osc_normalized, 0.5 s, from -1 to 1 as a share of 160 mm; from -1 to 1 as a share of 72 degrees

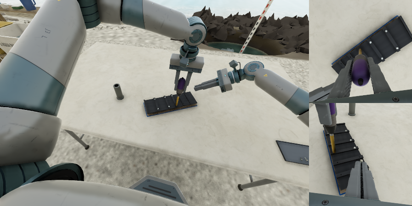R 677 -95 863, -2 82 -57, 100 2 0, 2. L 585 -1 925, 2 1 -100, -1 100 1, 33. Base. Head 14 50. Camera 130 17 1333, 62 16 -77, 24 -97 0

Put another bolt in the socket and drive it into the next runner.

[0.000, 0.000, 0.000, 0.000, 0.000, 0.000, 1.00, 0.002, 0.000, -0.001, 0.000, 0.000, 0.000, 1.00, 0.000, 0.000, 0.000, 0.000, 0.000]
